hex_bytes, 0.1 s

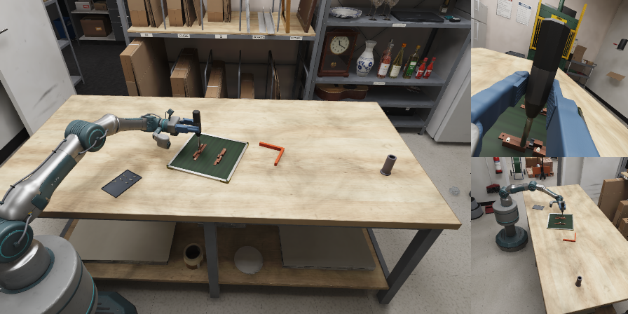R -174 779 1156, 98 -3 -22, -22 1 -98, 33. Base. Camera 926, 1 63 77, 100 -1 0

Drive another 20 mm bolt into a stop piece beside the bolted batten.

800800800800800800FE2800800800
